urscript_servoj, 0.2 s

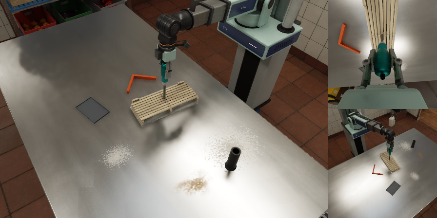R joints -8 99 86 86 0 -97 15, 678 91 209, 5 0 -100, 12 99 0, 34. Torso joints 605. Base. Camera 1202 821 987, -38 -54 -75, -82 58 0
servoj([-0.1436, 1.7314, 0.086, 0.086, -0.0038, -1.6877, 0.2582])
rq_move(165)
set_torso([0.605])
set_base([0.000, 0.000, 0.0000])

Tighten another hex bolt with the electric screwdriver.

servoj([-0.1435, 1.7247, 0.086, 0.086, -0.0036, -1.6831, 0.2586])
rq_move(191)
